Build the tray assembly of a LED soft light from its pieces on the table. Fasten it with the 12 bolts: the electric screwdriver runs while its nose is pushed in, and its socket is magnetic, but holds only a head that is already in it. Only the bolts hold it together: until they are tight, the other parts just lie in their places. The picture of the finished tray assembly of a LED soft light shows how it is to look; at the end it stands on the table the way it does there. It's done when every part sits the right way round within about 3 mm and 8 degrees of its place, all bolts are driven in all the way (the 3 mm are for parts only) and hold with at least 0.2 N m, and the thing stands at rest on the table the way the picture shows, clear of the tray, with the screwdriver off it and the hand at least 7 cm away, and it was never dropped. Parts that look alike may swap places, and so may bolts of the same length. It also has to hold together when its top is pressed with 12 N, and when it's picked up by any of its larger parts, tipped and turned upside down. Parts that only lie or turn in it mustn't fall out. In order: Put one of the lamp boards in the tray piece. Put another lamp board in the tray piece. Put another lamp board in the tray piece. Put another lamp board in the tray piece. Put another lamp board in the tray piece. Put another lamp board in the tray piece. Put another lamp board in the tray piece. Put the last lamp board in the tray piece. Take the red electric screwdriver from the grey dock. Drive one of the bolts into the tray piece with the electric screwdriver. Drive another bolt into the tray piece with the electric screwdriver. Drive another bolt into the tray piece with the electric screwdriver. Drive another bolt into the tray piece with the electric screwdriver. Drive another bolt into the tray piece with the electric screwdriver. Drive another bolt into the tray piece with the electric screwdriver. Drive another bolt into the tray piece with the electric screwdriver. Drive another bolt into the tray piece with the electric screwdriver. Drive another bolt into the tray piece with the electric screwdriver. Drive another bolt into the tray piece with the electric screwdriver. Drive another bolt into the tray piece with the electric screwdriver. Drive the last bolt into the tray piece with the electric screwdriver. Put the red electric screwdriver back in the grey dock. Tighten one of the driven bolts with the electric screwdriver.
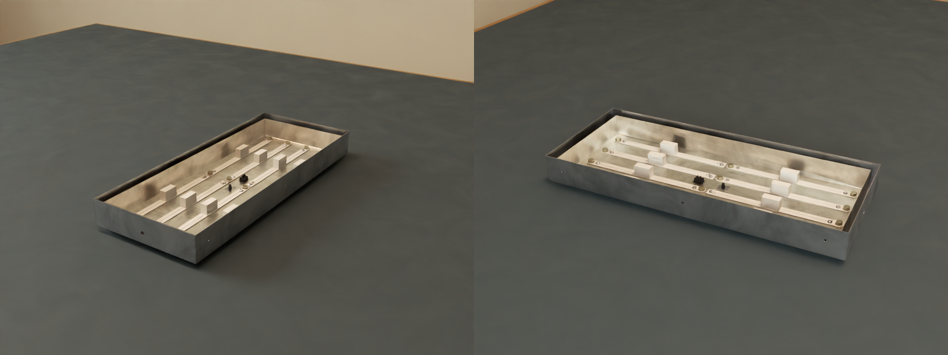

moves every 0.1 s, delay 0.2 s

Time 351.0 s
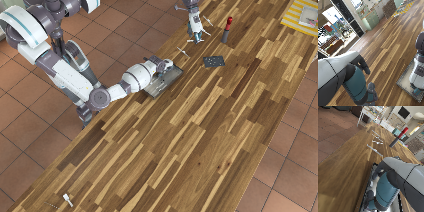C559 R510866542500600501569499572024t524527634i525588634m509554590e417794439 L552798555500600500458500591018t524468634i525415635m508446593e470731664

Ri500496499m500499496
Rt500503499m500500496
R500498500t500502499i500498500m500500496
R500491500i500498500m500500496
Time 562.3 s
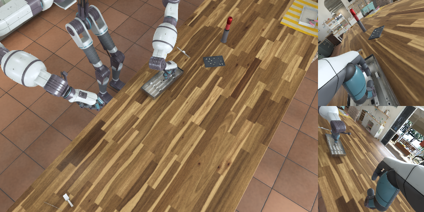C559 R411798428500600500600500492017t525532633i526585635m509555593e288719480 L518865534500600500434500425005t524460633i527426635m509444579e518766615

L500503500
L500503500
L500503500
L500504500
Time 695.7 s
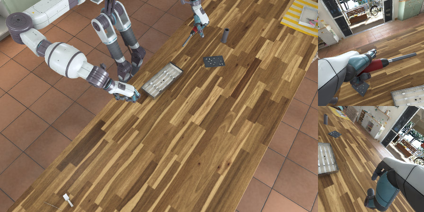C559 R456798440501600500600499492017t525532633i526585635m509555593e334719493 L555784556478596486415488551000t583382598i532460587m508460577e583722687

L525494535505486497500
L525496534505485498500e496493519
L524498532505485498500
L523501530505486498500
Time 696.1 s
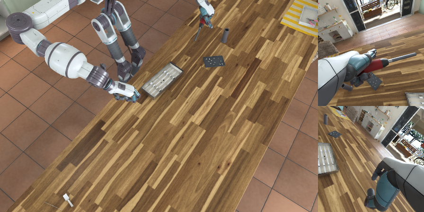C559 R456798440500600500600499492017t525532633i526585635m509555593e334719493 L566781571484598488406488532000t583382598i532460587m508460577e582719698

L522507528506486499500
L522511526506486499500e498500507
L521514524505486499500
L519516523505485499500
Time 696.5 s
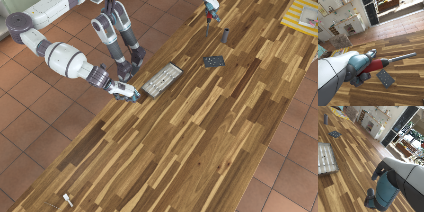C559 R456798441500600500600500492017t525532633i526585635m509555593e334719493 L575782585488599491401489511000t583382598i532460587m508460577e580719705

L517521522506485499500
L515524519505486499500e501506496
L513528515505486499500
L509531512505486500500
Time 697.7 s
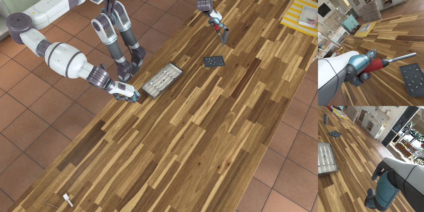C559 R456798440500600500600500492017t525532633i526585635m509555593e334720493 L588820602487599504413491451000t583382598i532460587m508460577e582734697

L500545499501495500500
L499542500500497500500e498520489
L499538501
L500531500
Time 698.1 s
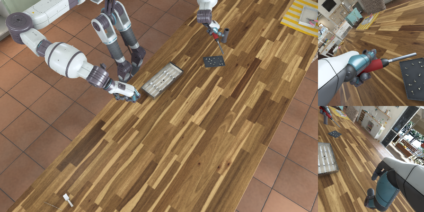C559 R456797440500600500600500492017t525532633i526585635m509555593e333719493 L588839602485599506418491443000t583382598i532460587m508460576e582743690

L500521499499500499500
L500514499e499505495
L500506500
hold
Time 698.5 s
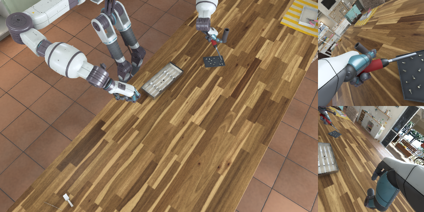C559 R457797441500600500600500492017t525532633i526585635m509555593e334720493 L588853602485599506419491442000t583382598i532460587m508460576e581751686

hold
L500499500
hold
hold
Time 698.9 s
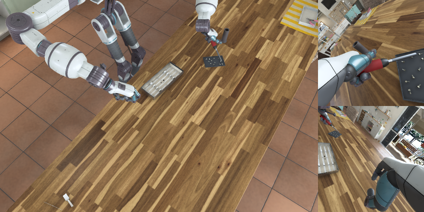C559 R456798440500600500600500492017t525532633i526585635m509555593e334720493 L588855601485599506419491442000t583382598i532460587m508460576e581751686

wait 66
L502499501
L507498505499505500500
L516497509498511501500
L530498513498519503500
L536500514497522504500
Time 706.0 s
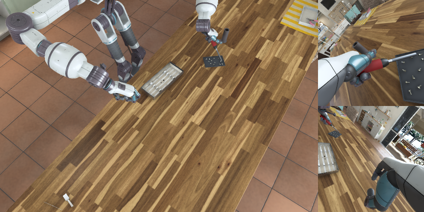C559 R456798440500600500600500492017t525532633i526585635m509555593e334720493 L589855602485599506418491444000t583382598i532460587m508460576e581750687

L524503510498515502500e499491519
L508505504
hold
L500500499
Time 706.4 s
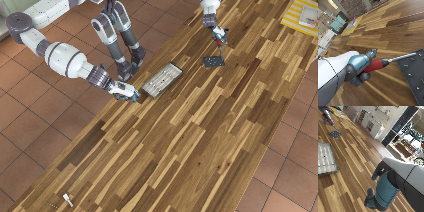C559 R457797441500600500600500492017t525532633i526585635m509555593e334719493 L601855607482598508407486466000t583382598i532460587m508460576e580746697

L500498499499500500500
hold
hold
hold
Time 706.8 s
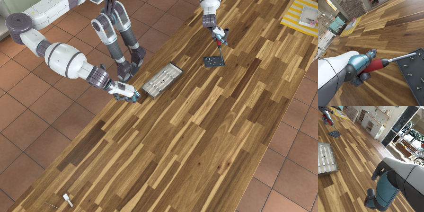C559 R456798440500600500600500492017t525532633i526585635m509555593e334720493 L601856607482598508407486467000t583382598i532460587m508460576e580746696

hold
L500499500
hold
hold
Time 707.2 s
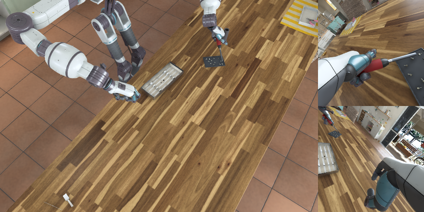C559 R457798440500600500600500492017t525532633i526585635m509555593e334720493 L601856607482598508407485467000t583382598i532460587m508460576e580746697

hold
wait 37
L500500500
L499501499
L499503497
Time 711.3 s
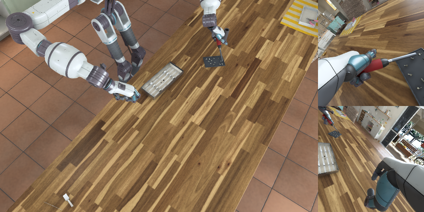C559 R456798440500600500600500492017t525532633i526585635m509555593e334720493 L601856607482598508407485467000t583382598i532460587m508460576e580746697

L499504496
L499505496
L500503496
L501501496
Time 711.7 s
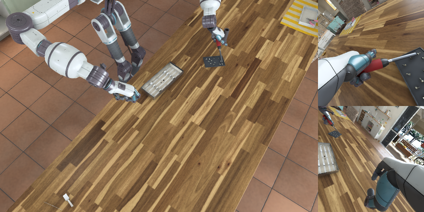C559 R456798440500600500600500492017t525532633i526585635m509555593e334720493 L601858606482598508407485467000t583382598i532460587m508460576e580747696

L501500496
L500500497
L500501497
L501500496
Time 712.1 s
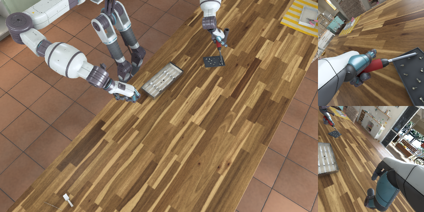C559 R456798440500600500600500492017t525532633i526585635m509555593e334720493 L601859604482598508407485467000t583382598i532460587m508460576e580748694

L500500496
L500500497
L501500497
hold
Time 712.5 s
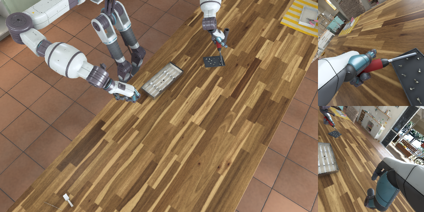C559 R456798440500600500600500492017t525532633i526585635m509555593e334720493 L601859603482598508407485467000t583382598i532460587m508460576e580749692

L501499498
L500500498
L500499498
hold
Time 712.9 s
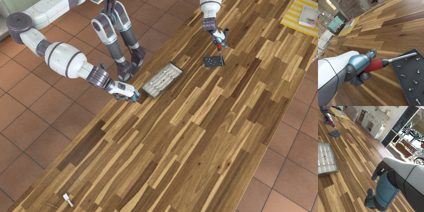C559 R456798441500600500600500492017t525532633i526585635m509555593e334720493 L601860602482598507407485467000t583382598i532460587m508460576e580749692

L501498498
L501497498
L500496499
L500496501
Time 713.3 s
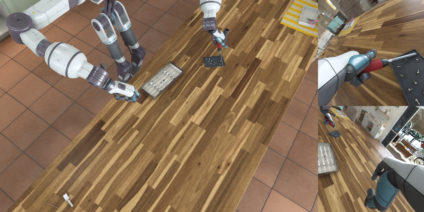C559 R456798441500600500600500492017t525532633i526585635m509555593e334720493 L601859602482598507407485467000t583382598i532460587m508460576e580749692

L499495502
L499492504
L498490505e501492506
L498489506
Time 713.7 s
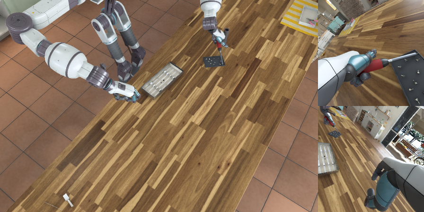C559 R456798440500600500600500492017t525532633i526585635m509555593e334720493 L601858602482598508407485467000t583382598i532460587m508460576e580749692

L499491505
L500494503
hold
hold
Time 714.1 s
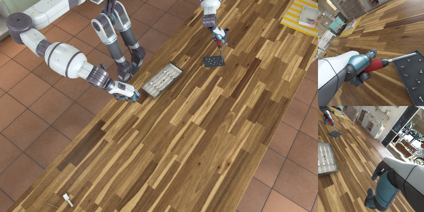C559 R456798440500600500600500492017t525532633i526585635m509555593e334720493 L601854604482598508407486467000t583382598i532460587m508460576e581746695

hold
hold
hold
hold
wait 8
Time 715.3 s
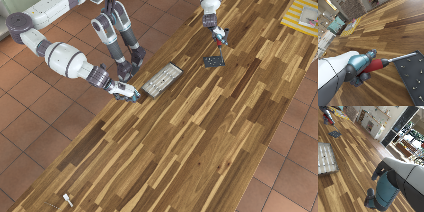C559 R456798440500600500600500492017t525532633i526585635m509555593e334720493 L601854604482598508407485467000t583382598i532460587m508460576e581746695

hold
hold
hold
hold
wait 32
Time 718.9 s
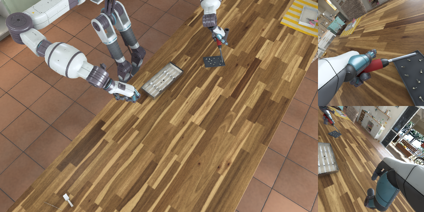C559 R456798440500600500600500492017t525532633i526585635m509555593e334720493 L601854605482598508407485467000t583382598i532460587m508460576e581746695

hold
hold
hold
hold
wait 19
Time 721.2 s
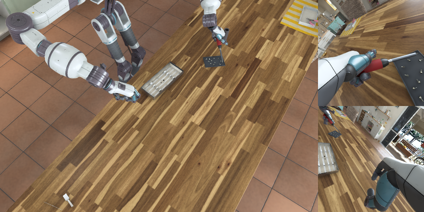C559 R456798440500600500600500492017t525532633i526585635m509555593e334720493 L601854604482598508407485467000t583382598i532460587m508460576e581746695

hold
hold
hold
hold
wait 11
